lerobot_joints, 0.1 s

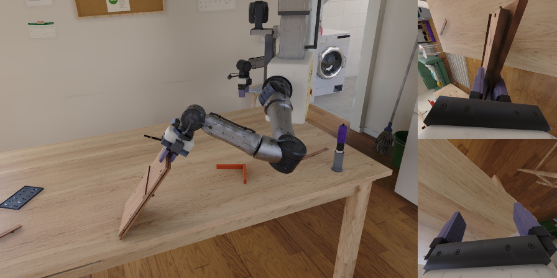R joints 20 88 -25 134 85 -88 44, 330 -402 122, 0 0 -100, 0 -100 0, 94. L joints 124 115 -99 105 73 -80 -77, 312 718 245, 54 25 -80, -73 -34 -59, 15. Torso joints 388. Base. Camera -165 1550 763, 32 -84 -43, -94 -34 -4
{"right_j1.pos": 20.1, "right_j2.pos": 87.5, "right_j3.pos": -24.8, "right_j4.pos": 133.6, "right_j5.pos": 85.0, "right_j6.pos": -88.2, "right_j7.pos": 44.5, "right_grip.pos": 100, "left_j1.pos": 124.3, "left_j2.pos": 115.0, "left_j3.pos": -98.6, "left_j4.pos": 104.7, "left_j5.pos": 73.3, "left_j6.pos": -80.2, "left_j7.pos": -77.5, "left_grip.pos": 16, "t1.pos": 387.8, "forward.pos": 0.0, "left.pos": 0.0, "turn_left.pos": 0.0}

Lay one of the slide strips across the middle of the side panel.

{"right_j1.pos": 20.5, "right_j2.pos": 87.4, "right_j3.pos": -24.5, "right_j4.pos": 133.6, "right_j5.pos": 85.5, "right_j6.pos": -88.8, "right_j7.pos": 44.5, "right_grip.pos": 100, "left_j1.pos": 123.8, "left_j2.pos": 119.5, "left_j3.pos": -93.4, "left_j4.pos": 107.9, "left_j5.pos": 76.8, "left_j6.pos": -85.0, "left_j7.pos": -82.7, "left_grip.pos": 0, "t1.pos": 384.1, "forward.pos": 0.0, "left.pos": 0.0, "turn_left.pos": 0.0}
